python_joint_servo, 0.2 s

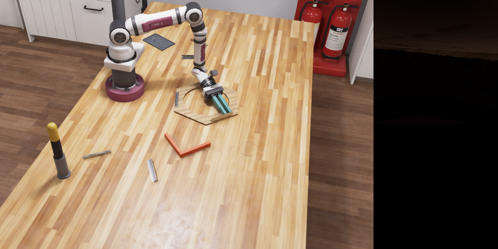R joints -22 71 108 -137 91 -27, 465 -51 23, 66 -72 -24, 74 67 1, 12. Camera 603 -1361 1107, -17 73 -66, 97 25 2
arm.servo_j([-0.381, 1.238, 1.882, -2.385, 1.580, -0.475])
arm.gripper.move(0.012)

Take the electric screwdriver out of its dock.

arm.servo_j([-0.396, 1.221, 1.900, -2.371, 1.581, -0.475])
